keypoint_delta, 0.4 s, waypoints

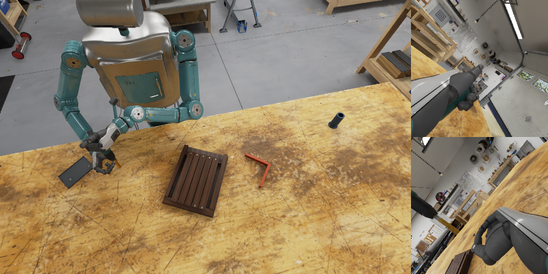R -423 846 399, 97 -5 -25, -24 8 -97, 0, tips 18 39 106, 19 51 108, 6 44 69. L -445 602 362, -96 -4 -29, -29 5 96, 0, tips 65 -95 80, 22 -33 67, 5 -29 64. Base. Camera 961, -2 84 54, 100 3 0

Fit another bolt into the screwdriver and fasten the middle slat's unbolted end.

R521506484499472519502468518t500501499i501498499m500500500 L476498507498500514495500513t500499500i501497495m500494494 B500500500
